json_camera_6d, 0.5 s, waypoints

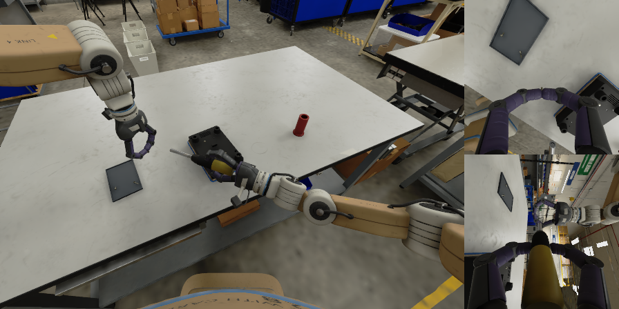R -73 19 522, -92 -33 22, 4 -62 -78, 23, tips 0 -21 129, 0 18 131. L -264 -7 583, -1 64 77, 35 -72 60, 0, tips 0 7 129, 0 -6 129. Base. Head 0 50. Camera 570, 0 -64 -77
{"right": {"position": [-0.073, 0.019, 0.522], "rotation": [-0.399, 0.706, -0.585, 0.039, -0.624, -0.780], "gripper": 0.023, "thumb": [0.000, -0.021, 0.129], "index": [0.000, 0.018, 0.131]}, "left": {"position": [-0.264, -0.007, 0.583], "rotation": [-0.938, -0.273, 0.215, 0.348, -0.721, 0.600], "gripper": 0.000, "thumb": [0.000, 0.007, 0.129], "index": [0.000, -0.006, 0.129]}, "base": [0.000, 0.000, 0.000], "head": [0.001, 0.873]}

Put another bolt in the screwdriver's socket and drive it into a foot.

{"right": {"position": [-0.073, 0.019, 0.522], "rotation": [-0.400, 0.706, -0.585, 0.038, -0.625, -0.780], "gripper": 0.008, "thumb": [0.000, -0.001, 0.117], "index": [0.000, -0.010, 0.113]}, "left": {"position": [-0.212, -0.014, 0.558], "rotation": [-0.929, -0.286, 0.235, 0.371, -0.711, 0.597], "gripper": 0.000, "thumb": [0.000, -0.002, 0.124], "index": [0.000, 0.011, 0.115]}, "base": [0.000, 0.000, 0.000], "head": [0.001, 0.873]}
